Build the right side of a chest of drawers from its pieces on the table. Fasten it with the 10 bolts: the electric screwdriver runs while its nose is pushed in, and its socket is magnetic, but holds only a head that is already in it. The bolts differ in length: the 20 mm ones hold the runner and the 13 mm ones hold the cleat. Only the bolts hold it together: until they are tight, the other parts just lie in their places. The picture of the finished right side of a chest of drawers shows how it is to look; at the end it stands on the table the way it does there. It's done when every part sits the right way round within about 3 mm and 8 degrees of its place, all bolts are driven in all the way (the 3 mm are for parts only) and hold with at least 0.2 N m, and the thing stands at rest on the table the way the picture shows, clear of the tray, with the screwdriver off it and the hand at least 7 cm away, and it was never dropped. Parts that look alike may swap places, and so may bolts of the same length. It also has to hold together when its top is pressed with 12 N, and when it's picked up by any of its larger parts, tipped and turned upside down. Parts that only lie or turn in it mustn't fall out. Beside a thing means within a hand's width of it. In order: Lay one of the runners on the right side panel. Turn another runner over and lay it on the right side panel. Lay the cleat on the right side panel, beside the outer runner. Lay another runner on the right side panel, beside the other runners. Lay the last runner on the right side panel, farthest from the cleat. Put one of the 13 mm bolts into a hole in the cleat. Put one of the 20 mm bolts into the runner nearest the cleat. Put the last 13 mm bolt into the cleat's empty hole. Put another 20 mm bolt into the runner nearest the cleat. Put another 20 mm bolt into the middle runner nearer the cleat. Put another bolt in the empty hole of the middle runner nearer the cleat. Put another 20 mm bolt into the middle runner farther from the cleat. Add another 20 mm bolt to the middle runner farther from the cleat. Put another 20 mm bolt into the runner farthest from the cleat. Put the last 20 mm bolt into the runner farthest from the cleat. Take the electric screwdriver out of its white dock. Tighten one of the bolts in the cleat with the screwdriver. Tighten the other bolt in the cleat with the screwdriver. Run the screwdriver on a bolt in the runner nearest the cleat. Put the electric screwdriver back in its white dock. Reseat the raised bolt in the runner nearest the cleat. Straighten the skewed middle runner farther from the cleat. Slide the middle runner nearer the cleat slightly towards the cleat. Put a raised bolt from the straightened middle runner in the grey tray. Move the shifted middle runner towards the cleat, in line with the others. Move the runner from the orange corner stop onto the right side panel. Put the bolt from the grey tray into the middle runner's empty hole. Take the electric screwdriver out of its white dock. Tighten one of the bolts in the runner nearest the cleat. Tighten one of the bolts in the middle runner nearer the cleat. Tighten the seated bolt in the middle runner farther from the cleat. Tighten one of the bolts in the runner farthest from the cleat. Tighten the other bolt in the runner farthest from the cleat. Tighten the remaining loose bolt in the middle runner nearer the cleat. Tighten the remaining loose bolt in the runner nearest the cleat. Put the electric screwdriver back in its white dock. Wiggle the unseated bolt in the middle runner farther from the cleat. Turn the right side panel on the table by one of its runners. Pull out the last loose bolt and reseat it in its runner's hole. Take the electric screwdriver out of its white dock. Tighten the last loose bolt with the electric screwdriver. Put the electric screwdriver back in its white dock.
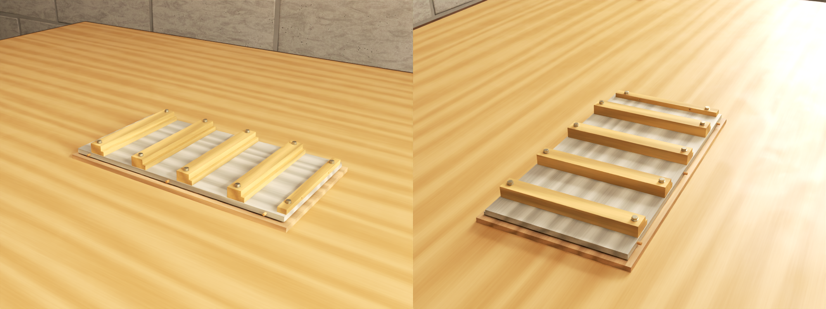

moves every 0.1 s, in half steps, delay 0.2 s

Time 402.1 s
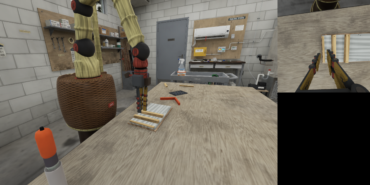C517 R499571400499600502548499588024e459411430

B500503500
B500511500
B500521500
B500532500
B500541501
B500550501
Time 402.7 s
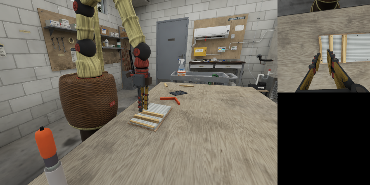C517 R501571405499600502548499588024e460411434

B500557500
B500561500
B500564501
B500566501
B500566501
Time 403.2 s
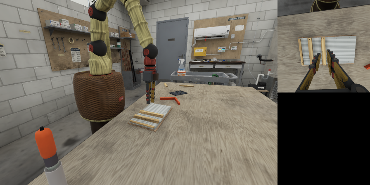C517 R514571432499600502548499588024e472411459

B500563501
B500558500
B500552500
R495498496 B500545500
B500535501
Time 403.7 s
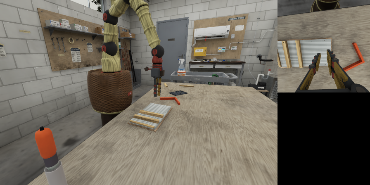C517 R528571463499600501548499588024e486411490

B500525501
B500514500
hold
hold
hold
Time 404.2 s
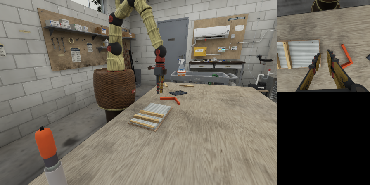C517 R534571476499600501548499588024e493411505

hold
hold
hold
hold
hold
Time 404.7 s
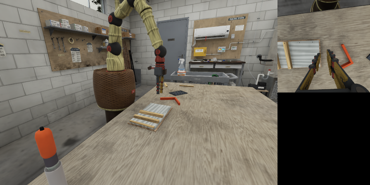C517 R533571475499600502548499588024e493411505

hold
hold
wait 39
R499496502500500500506
R502496511
R505494526500502500512
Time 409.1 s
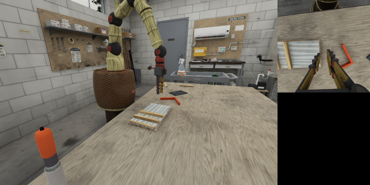C517 R533571475499600502548499588024e493411505

R514494546498506499500
R523492564499508497518
R526490583501508498500
R526490594501510498509
R526490600501512498500
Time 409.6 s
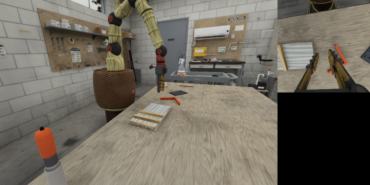C517 R537570486499600501551500586041e494409510

R524490601501512498500
R524492599501516498500
R527494598501520498500
R527494598503526499500
R526494600503530499500
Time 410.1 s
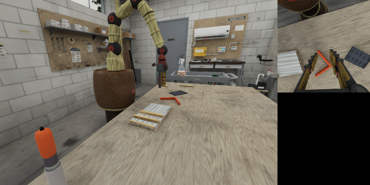C517 R545568513500600499562500579045e497407525

R525496597503532499500
R528498596503534499500
R528498596503534499500
R528496601503534499500
R525498602503534499500
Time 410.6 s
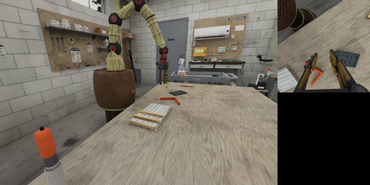C517 R552568539501600499581500558045e500407539

R525500602503534499500
R526500600503534499500
R527498598503534499500
R528498596503532499500
R528498596503532499500
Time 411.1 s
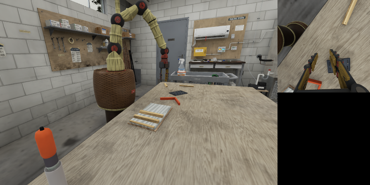C517 R560568566501600499595500530045e504410553

R528504596503528499500
R528508596503522499500
R528512596503516499500
R528516594503514499500
R528520594503512499500
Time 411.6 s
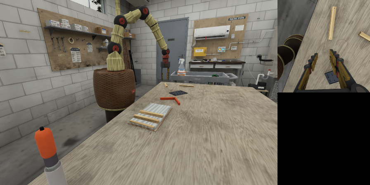C517 R568570592501600499600500506045e509416567

R527522592503510499500
R524520584501508498500
R520516572501508498500
R514510553503506499500
R507506533
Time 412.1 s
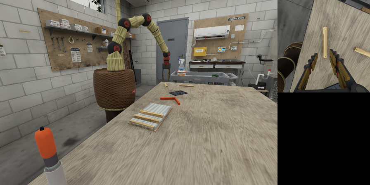C517 R575576616500600498600499496045e515426581

R503500514503502499500
hold
hold
hold
hold
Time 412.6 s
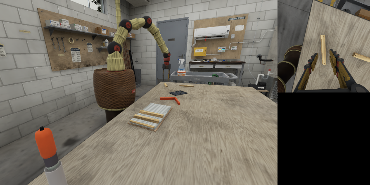C517 R577578623501600499600499493045e516430585

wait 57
R496498499500500500497
R498504499
R497514501500500500504
R497528501
R496538500
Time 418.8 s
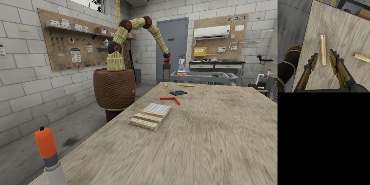C517 R577579623500600499600500493044e517431586

R496542500501500498515
R496540499
R494534498
R496524499
R496512499500500500503
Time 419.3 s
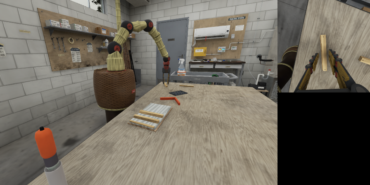C517 R577590623501600499600499493039e520438588

R498504499500500500495
hold
R498498499
R496498499500500500469
hold
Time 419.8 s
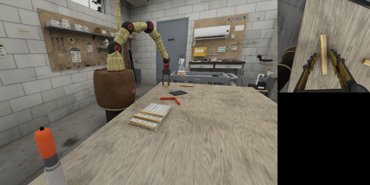C517 R577593623501600499600499493044e521441589

R498496499
hold
hold
R498496499501500498494
hold
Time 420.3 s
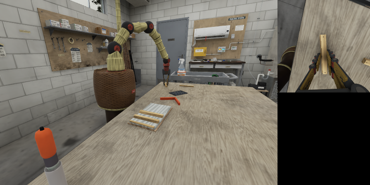C517 R577593623500600499600500493022e521441589

hold
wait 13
R496492499
R496486500
R497478497
R496470488500498500500
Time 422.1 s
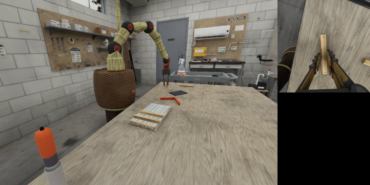C517 R577593623501600499600499493022e521440589

R491464473
R483460455499496502500
R479460436499494502500
R476464418499492502500
R473470408500492500500
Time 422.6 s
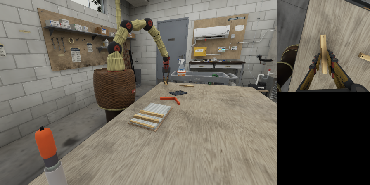C517 R575586618501600500600499495022e518434584

R471472401498492499500
R468474400497490501500
R464476398497490501500
R466478399497488501500
R466482399497484501500
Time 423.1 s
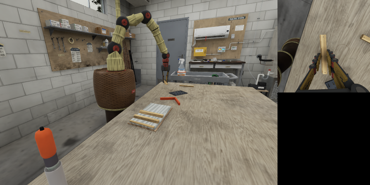C517 R568579594501600500600499503022e513422570

R466488399497480501500
R466490397498476499500
R466494397498474499500
R468494398497472501500
R468496398497472501500
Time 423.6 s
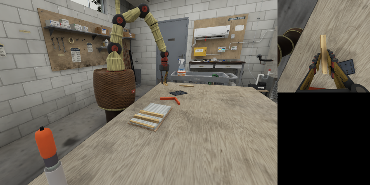C517 R560575567501600500598499519022e508415555

R468496398498472499500
R465498397497472501500
R466496397497470501500
R466498397497470501500
R467498395498472499500
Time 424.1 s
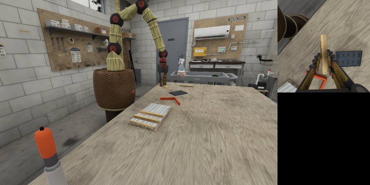C517 R550575537501600500589499545022e504411537

R467498395498472499500
R467498395497472501500
R468500394497472501500
R470498394497472501500
R470498394497474501500
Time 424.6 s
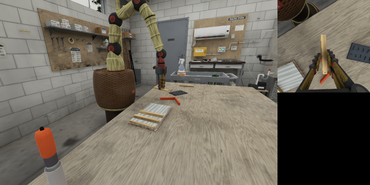C517 R542575509502600501574498567022e499411521

R470500394497476501500
R470502394497480501500
R470504394497484501500
R469504396496488499500
R466502397498490499500
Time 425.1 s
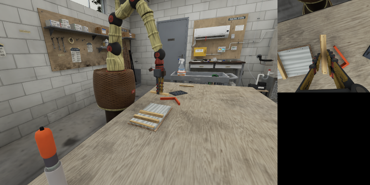C517 R535575484501600501559498580022e496412508

R466500399497492501500
R468504400497492501500
R471510408497492501500
R477516421497492501500
R483522442
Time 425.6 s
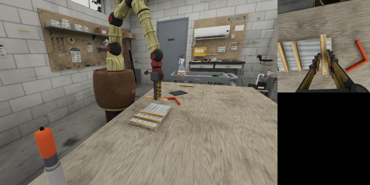C517 R526577457502600501552498586022e491416493

R489528466497498501500
R496526483
R498520495
R497512501
R499502502
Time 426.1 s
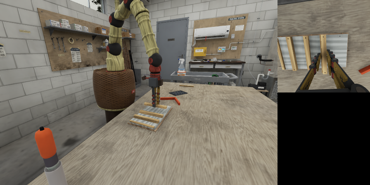C517 R522583443501600500548499588022e490423483

hold
hold
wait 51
R499498502
R499502502
R499506504
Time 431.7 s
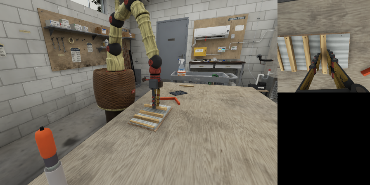C517 R522585443501600500548499588022e491424482

R499510504
R499512504498498499500
R499510504
R499506504
R499502502
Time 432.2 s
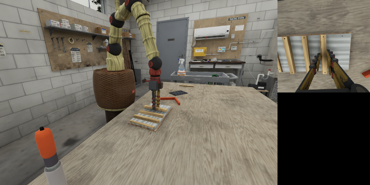C517 R522588443501600500548500588022e492426481

R499500502
R499500502
hold
hold
hold
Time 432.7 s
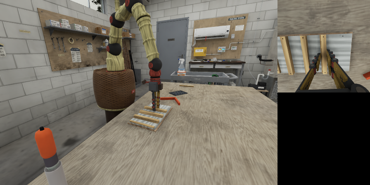C517 R523590443501600500548500588022e492427481

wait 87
R497496501500500500514
R497498501500500500513
hold
hold
R499496502
hold
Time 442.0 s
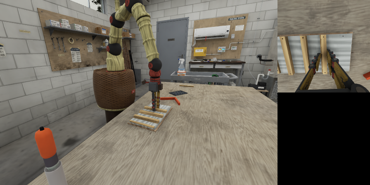C517 R522590443501600500548500588028e492427481

hold
R499492502
R499486504
R502476507500500500504
R506468513500498500500
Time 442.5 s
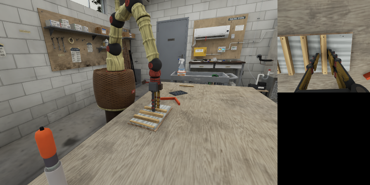C517 R522590443501600500548500588035e492427481

R515462523500494500500
R526462540500490500506
R538466557500484500500
R548472572500480500500
R553476580500478500500
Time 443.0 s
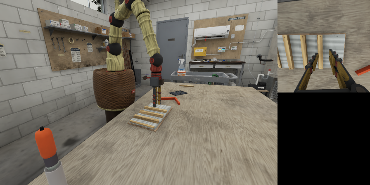C517 R525582448501600500544500590041e492421487

R557478582500478500504
R558480584503478499500
R560480585503476499500
R560482585503470499500
R558486584503464499500
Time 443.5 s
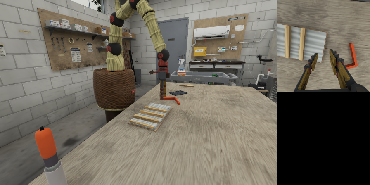C517 R540576469501600499526501597045e498416501

R558488584503454499500
R557492586503442499500
R555496585503434499500
R553498585503428499500
R554498583503426499500
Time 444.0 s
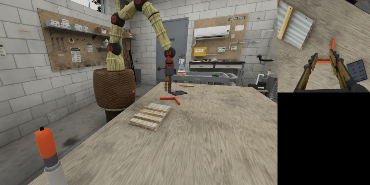C517 R556573491501600500488500599045e505415514

R553498585503426499500
R553498585503426499500
R557498586501426498500
R557498586501426498500
R556496583503426499500
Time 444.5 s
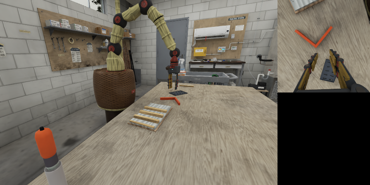C517 R572573516500600501424500565045e515418529

R557496582503426499500
R557498582503426499500
R556498583503426499500
R556496583503426499500
R556496583501428498500
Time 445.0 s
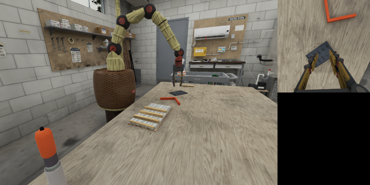C517 R587573537499600501400499509045e521422539

R555496581501430498500
R555498581503436499500
R557498582503444499500
R559502582501454498500
R558504584501464498500
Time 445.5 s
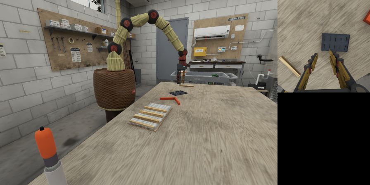C517 R603573559499600500416499446045e528430551

R556504583503472499500
R556504583503476499500
R556504583501476498500
R555506585501478498500
R549506579501480498500
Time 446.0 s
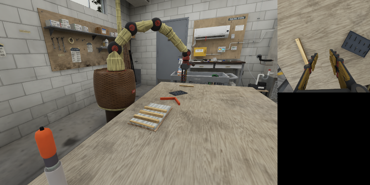C517 R619575582498600500438499421045e537442563

R543506568503482497500
R532504551503486497500
R521500534501490498500
R511498517501494498500
hold
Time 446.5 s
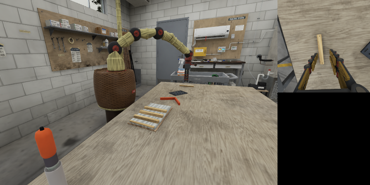C517 R632578602498600500454499411045e543458573

hold
R496496499
hold
hold
hold
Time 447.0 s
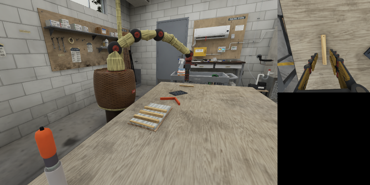C517 R633578604499600500456500410045e543461574

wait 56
R496496499500500500497
R496502499
R498508499500500500495
R496522499500500500505
R496532499
R495540496
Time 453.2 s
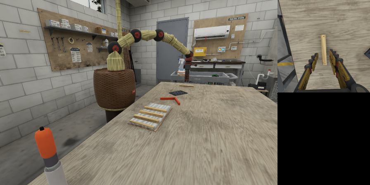C517 R633580604499600500456499410039e544462574

R496542499
R496534499
R496524499
R496512499
R496504499
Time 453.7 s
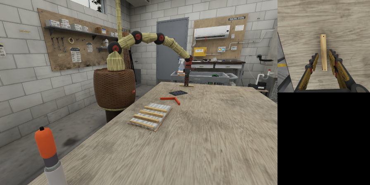C517 R633591604498600500456499410040e546470575

hold
R498496499501500498478
hold
R496496499
hold
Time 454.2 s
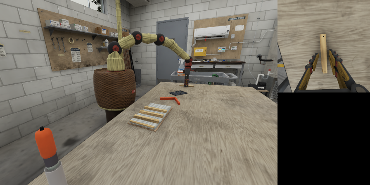C517 R633593604499600500456500410040e546471575

hold
hold
hold
hold
hold
